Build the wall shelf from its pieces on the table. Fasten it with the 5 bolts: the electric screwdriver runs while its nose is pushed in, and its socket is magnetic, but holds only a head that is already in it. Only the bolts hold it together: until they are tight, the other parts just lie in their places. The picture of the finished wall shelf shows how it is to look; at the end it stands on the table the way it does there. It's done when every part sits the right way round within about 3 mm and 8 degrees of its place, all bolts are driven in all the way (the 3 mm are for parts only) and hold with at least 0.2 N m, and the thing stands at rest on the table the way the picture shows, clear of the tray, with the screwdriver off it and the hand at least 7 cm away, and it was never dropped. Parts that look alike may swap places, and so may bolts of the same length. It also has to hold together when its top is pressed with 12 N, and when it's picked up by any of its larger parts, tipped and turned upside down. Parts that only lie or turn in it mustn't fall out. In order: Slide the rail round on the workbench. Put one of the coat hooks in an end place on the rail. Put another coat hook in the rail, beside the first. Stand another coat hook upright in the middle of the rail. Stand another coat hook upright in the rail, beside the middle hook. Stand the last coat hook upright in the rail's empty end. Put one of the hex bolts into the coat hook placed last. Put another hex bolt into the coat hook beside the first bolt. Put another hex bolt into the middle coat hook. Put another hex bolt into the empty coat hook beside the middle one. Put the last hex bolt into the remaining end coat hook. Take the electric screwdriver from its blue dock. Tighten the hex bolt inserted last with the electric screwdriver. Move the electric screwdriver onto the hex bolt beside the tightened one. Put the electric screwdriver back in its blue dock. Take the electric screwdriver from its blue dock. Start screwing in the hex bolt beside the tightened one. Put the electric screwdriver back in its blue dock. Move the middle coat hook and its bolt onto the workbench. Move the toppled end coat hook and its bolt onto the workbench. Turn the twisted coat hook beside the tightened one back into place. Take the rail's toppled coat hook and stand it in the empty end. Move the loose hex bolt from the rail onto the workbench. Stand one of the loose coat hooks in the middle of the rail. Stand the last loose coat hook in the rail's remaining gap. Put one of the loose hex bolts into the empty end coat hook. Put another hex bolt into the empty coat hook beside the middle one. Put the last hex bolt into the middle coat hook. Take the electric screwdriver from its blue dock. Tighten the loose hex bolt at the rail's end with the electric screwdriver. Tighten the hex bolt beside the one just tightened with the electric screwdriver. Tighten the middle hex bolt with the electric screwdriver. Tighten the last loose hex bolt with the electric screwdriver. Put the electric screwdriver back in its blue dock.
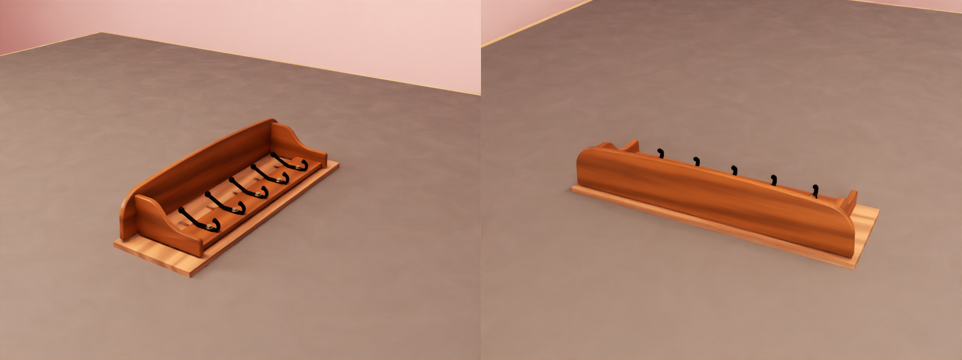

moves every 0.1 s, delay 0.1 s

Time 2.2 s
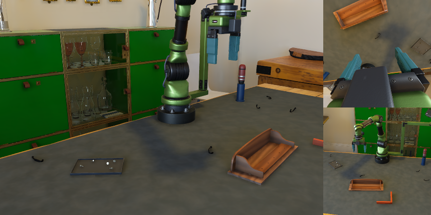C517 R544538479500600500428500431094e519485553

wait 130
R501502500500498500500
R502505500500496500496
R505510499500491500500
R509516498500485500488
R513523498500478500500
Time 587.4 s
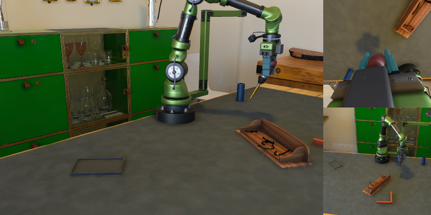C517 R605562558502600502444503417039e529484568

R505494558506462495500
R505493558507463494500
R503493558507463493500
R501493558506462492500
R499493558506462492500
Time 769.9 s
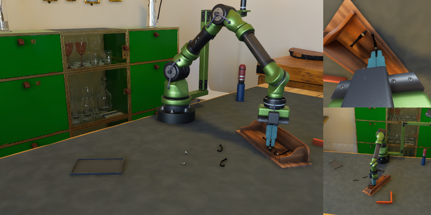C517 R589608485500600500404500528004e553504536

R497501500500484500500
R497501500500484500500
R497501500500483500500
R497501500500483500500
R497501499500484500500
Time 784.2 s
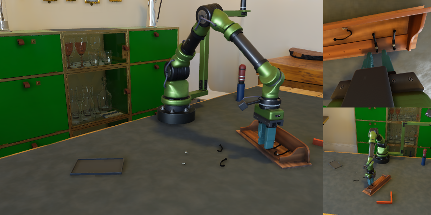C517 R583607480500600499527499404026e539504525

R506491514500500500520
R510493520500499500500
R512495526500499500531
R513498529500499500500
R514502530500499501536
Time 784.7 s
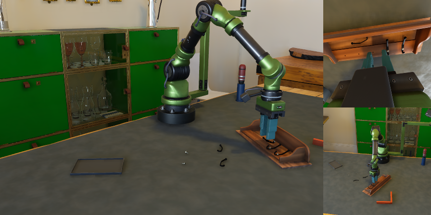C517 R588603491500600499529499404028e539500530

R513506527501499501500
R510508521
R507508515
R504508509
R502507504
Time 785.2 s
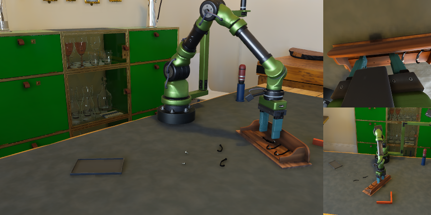C517 R593606503499600500530500405062e543499535

R500505501
hold
hold
hold
hold
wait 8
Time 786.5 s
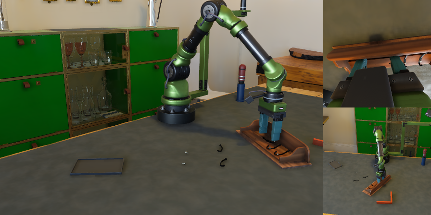C517 R593608503499600500530500405062e544499534

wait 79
R500501500
R500503500
R500505500500499500500
R501506500
R500507499
R500506499
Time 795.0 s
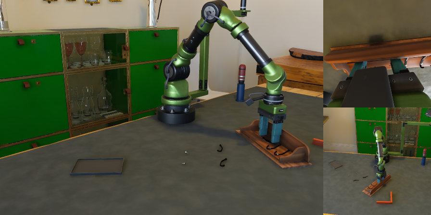C517 R594610503499600500531500405062e545500533

R500504500
R500503500
R500502500500500500487
hold
hold
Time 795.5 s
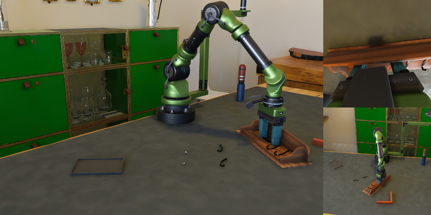C517 R594612503499600500531500405061e545501532

hold
hold
hold
R500500500500500500496
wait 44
R500498500
R500496500
R500493500
R499490501
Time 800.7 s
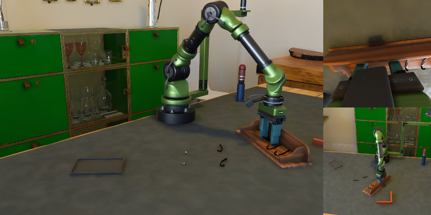C517 R593611503499600500531500405053e545501533

R499485503
R498480506500501500500
R496475511500502500500
R493473518500503500500
R492473525500505500500
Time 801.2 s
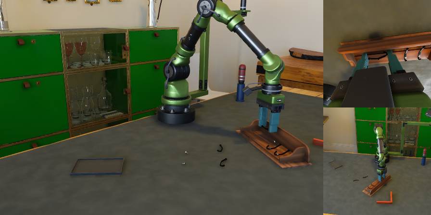C517 R592602506500600500529500404053e541496538

R492474530500506501500
R494478536501507501500
R497484540501508500500
R502491542500509500500
R508497543500510501500
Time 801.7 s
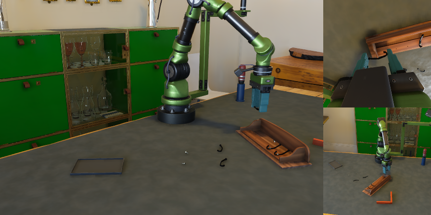C517 R589589526500600499515500401053e532487553

R515503540500510501500
R521509536501510500500
R525517531501509500500
R527523526500508500500
R526527520500507499500
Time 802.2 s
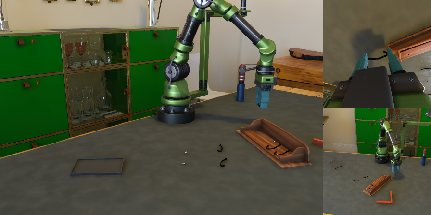C517 R599594546498600500497500400053e537488557

R523529514500506499500
R519529509500504499500
R514527506500503500500
R508521503500502500500
R504515501
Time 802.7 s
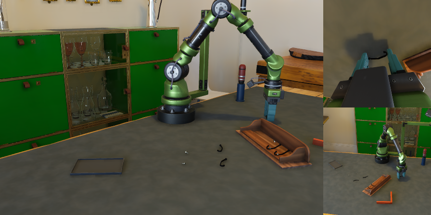C517 R609609553498600500488500401053e554496554

R502509500
R500505500
hold
hold
hold
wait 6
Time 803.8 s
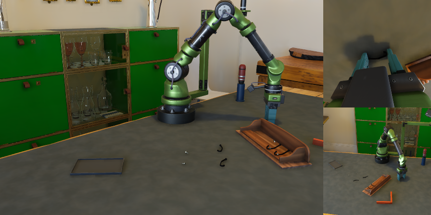C517 R610613553499600500488500401053e557499553

R500501500
R500504500500500500515
R500504500500500500511
hold
hold
hold
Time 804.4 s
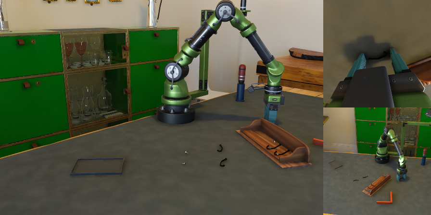C517 R610614553499600500488500401065e557499553

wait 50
R500499500
R500497500
R500494500500501500500
R500490500500503500500
R501487500500506500500
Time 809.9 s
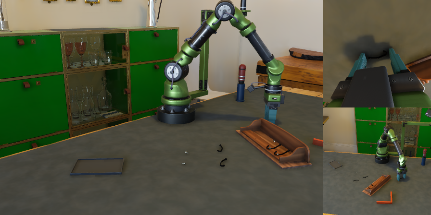C517 R610612553499600500487500401064e557499554

R501484500500511500500
R500483500500517500500
R500484500500524500500
R501487500500530500500
R502490500500535500500
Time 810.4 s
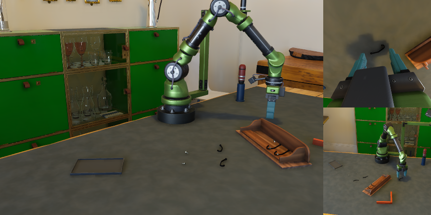C517 R610604553499600500461500408064e552495557

R501493500500538500500
R501495500500539500500
R501496500500540500500
R501498500499540500500
R501499500499540500500
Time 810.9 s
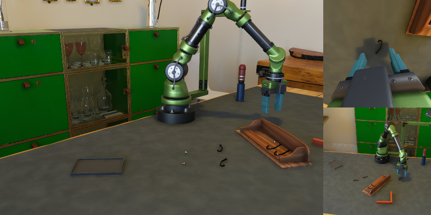C517 R610600553499600501409500458064e551493561

R501499500500540500500
R501500500500539500500
R501501500500539500500
R501502500500540500500
R501502500500540500500
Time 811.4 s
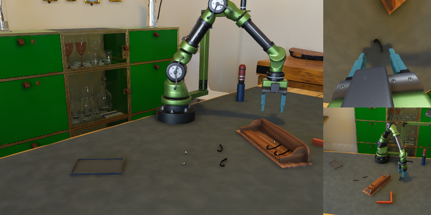C517 R611600553500600501405500532064e552493566

R501503500499540500500
R501505500499540500500
R501507500500538500500
R501509500500535500500
R501512500500531500500
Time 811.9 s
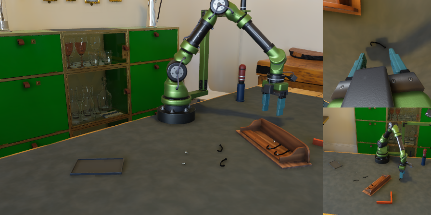C517 R612602553500600500448500586064e555495571

R501514500500524500500
R500514500500518500500
R500512500500511500500
R500510500500506500500
R500507500
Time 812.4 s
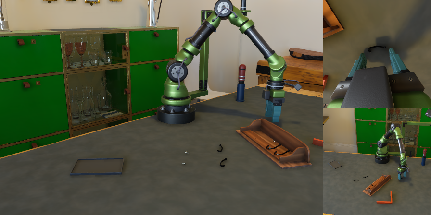C517 R612609553500600501494499600064e560498573

R500504500
hold
hold
hold
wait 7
R500502501
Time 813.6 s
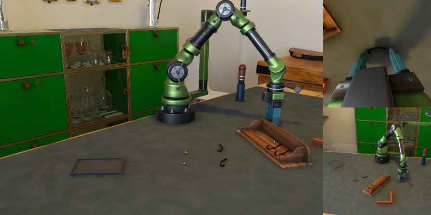C517 R612611553500600500497500600064e561499573

R500504501
R500505501
R499505500
R499504500
R500502500500500500485
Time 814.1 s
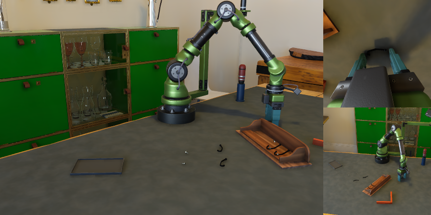C517 R612613553500600500497500600064e562500573

R500501500
hold
hold
hold
hold
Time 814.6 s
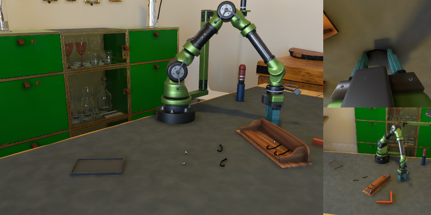C517 R612614553500600500497500600053e562500573

hold
hold
hold
hold
hold
Re502502508
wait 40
R500499500
R500497500
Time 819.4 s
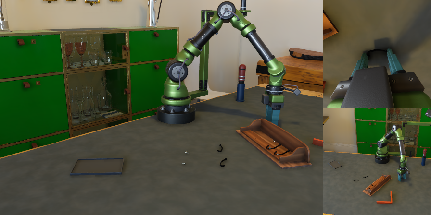C517 R612614553500600500497500600053e562501575

R500494500500497500500
R500493500499494501500
R499492499499489503500
R498491499499484505500
R497492499499478506500
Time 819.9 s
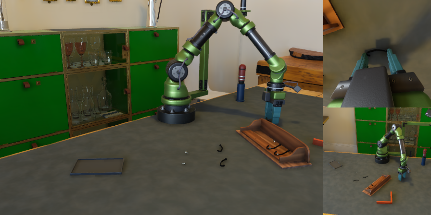C517 R612610553497600499484500599053e561500575

R497494498499471508500
R497496497499467509500
R497498497500465510500
R497499496500463511500
R497500495501463512500
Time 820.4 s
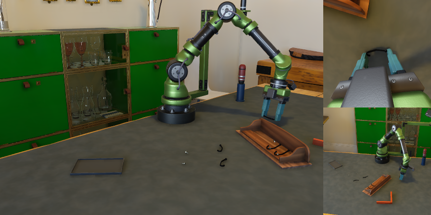C517 R610608552483598492431494572053e562501574

R498499495501464513500
R498499494502464514500
R499499494502464515500
R499499493503465515500
R500498493504465516500
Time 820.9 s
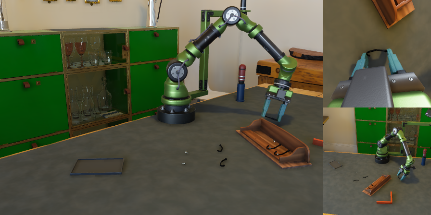C517 R609607549469592477405470511053e567505574

R500498493504466517500
R501499493504467518500
R502499492504467519500
R503499492505467520500
R504499493506468522500
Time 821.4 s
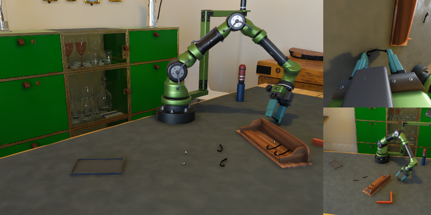C517 R609606544459582459433443452053e572510574

R504499493506469523500
R505499493506470523500
R506498493506471524500
R507498494506471525500
R508499494506472527500
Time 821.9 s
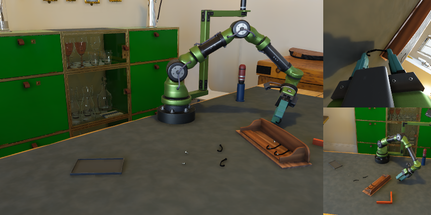C517 R612605540454567442500434424053e577518576

R508499495506474528500
R509499496506475529500
R510498497506476530500e508517505
R509499498506478529500
R509501498506480528500e506516504
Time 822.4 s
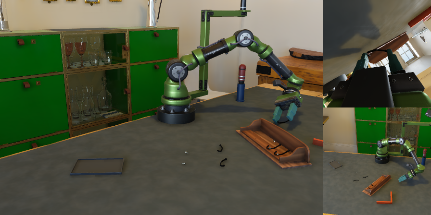C517 R618604538454548425566462435053e582527580

R508503499504483525500e506515500
R506505499503487521500
R505506499503491515500
R504506500502494509500
R502505500501496505500
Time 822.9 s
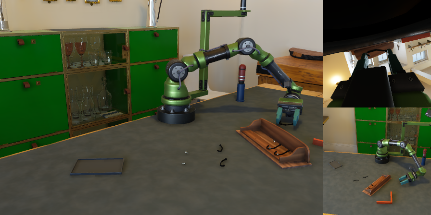C517 R621607538458536417589497454053e585536582

R500504500
R500503500
hold
hold
hold
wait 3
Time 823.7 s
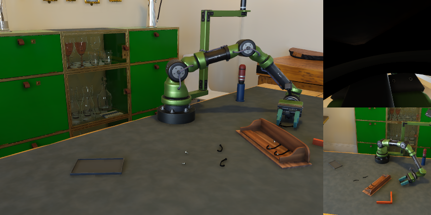C517 R622608538459536416590500456053e586538583

hold
hold
R500501500
R500503500
R500503500500500500514
R500502500500500500509
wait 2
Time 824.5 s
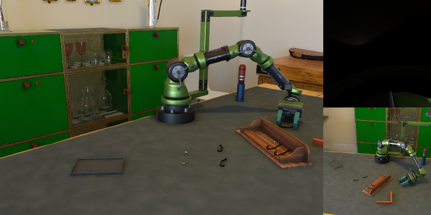C517 R622609538459536416590500456053e586538583

hold
hold
hold
hold
hold
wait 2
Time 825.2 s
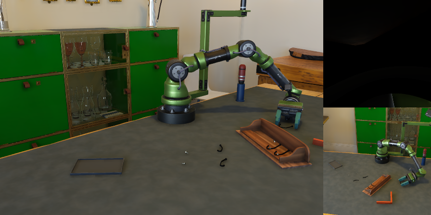C517 R622610538459536416590500456062e586538583

hold
hold
Re499501512
hold
hold
R499500500
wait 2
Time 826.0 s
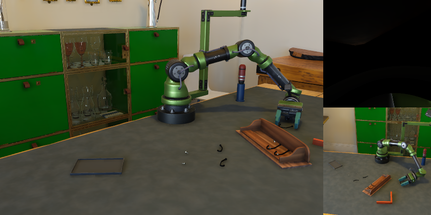C517 R621609538459536416590500456062e585539586

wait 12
R500499500
R500497500
R500495500e500496495
R500492500501501500500
R500489500502504498500
R499488501505508496500
